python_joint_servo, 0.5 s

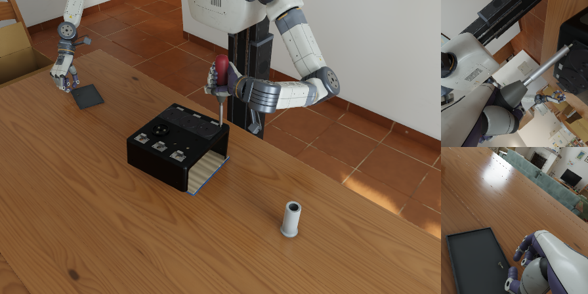R joints 92 64 -138 88 -27 9 128, 537 -374 785, -2 18 -98, 93 37 4, 3, tips 18 34 107, 18 60 108, 7 44 74, -10 41 66, -21 39 59. L joints 11 46 8 100 131 -98 -162, 444 261 1046, 50 -86 -8, 86 48 16, 0, tips 36 -65 102, 20 -35 73, 6 -33 72, -9 -28 68, -21 -28 66. Torso joints 704. Base. Camera 1078 919 1611, -55 -50 -66, -67 74 0
right.servo_j([1.614, 1.116, -2.400, 1.528, -0.476, 0.162, 2.227])
right.gripper.move(0.003)
right.move_thumb(0.018, 0.034, 0.107)
right.move_index(0.018, 0.060, 0.108)
right.move_middle(0.007, 0.044, 0.074)
right.move_ring(-0.010, 0.041, 0.066)
right.move_little(-0.021, 0.039, 0.059)
left.servo_j([0.197, 0.808, 0.132, 1.737, 2.287, -1.716, -2.836])
left.gripper.move(0.000)
left.move_thumb(0.036, -0.065, 0.102)
left.move_index(0.020, -0.035, 0.073)
left.move_middle(0.006, -0.033, 0.072)
left.move_ring(-0.009, -0.028, 0.068)
left.move_little(-0.021, -0.028, 0.066)
torso.move(0.704)
base.move(0.000, 0.000, 0.000)

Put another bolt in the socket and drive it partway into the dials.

right.servo_j([1.613, 1.117, -2.399, 1.528, -0.477, 0.162, 2.226])
left.servo_j([0.205, 0.808, 0.123, 1.736, 2.281, -1.713, -2.830])
left.move_thumb(0.034, -0.074, 0.096)
left.move_index(0.021, -0.042, 0.052)
left.move_middle(0.006, -0.045, 0.057)
left.move_ring(-0.011, -0.045, 0.056)
left.move_little(-0.022, -0.041, 0.045)
